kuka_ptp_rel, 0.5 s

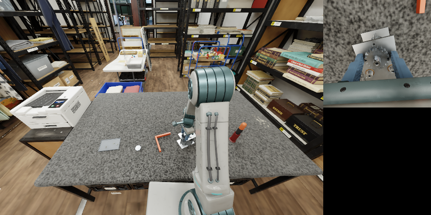R joints -13 27 -15 125 14 30 60, 462 3 109, 0 0 -100, 95 30 0, 50. Torso joints 505. Base. Camera 8 153 764, 75 2 -66, 3 -100 0

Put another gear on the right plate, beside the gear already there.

PTP_REL {A1 -2.46, A2 -4.72, A3 -1.81, A4 -0.55, A5 -2.68, A6 5.14, A7 2.13}
GRIP(74.4)
